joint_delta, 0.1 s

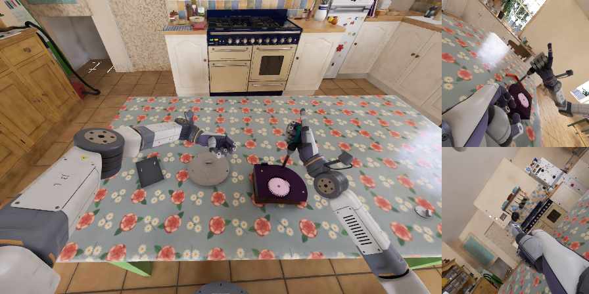R joints 0 35 -10 115 63 -3 60, 562 -194 1029, 48 87 14, 85 -50 18, 0, tips 67 94 79, 22 41 72, 5 37 68, -11 34 66, -28 37 67. L joints 76 13 -112 43 1 76 152, 540 -30 905, -84 -50 -21, -53 84 11, 4, tips 17 -33 106, 18 -61 107, 6 -43 74, -10 -40 66, -21 -39 59. Torso joints 679. Base. Camera 130 0 1390, 68 0 -73, 0 -100 0

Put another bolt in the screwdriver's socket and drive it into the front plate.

R500503494496500504499500t497502500i500500496m500502495r500501496l500501496 L499498500497500501500499t500500500i500500500m500500500r500500500l500500500 B500500500
